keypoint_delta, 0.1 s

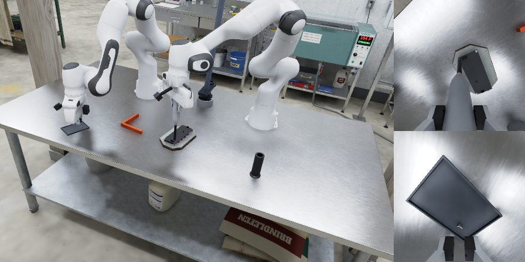R -516 793 1259, -1 100 0, 2 0 100, 12. L -37 616 1145, -1 100 -1, -56 0 83, 32. Camera 842, 5 54 84, 100 -8 0

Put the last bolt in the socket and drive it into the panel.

R500507500 L500502501519500473483500526
